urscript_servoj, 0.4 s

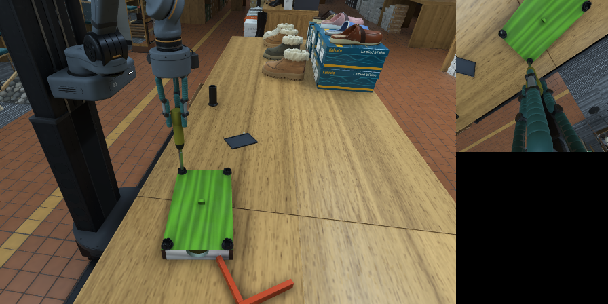R joints 32 -2 13 116 -16 57 -53, 461 -243 223, 2 -2 -100, 14 -99 3, 34. Torso joints 752. Base. Camera 708 -931 610, -12 81 -57, 99 15 2
servoj([0.5596, -0.0370, 0.2356, 2.0263, -0.2822, 0.9925, -0.9222])
rq_move(188)
set_torso([0.752])
set_base([0.000, 0.000, 0.0000])

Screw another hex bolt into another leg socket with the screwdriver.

servoj([0.5609, -0.0373, 0.2418, 2.0153, -0.2842, 1.0040, -0.9270])
rq_move(206)
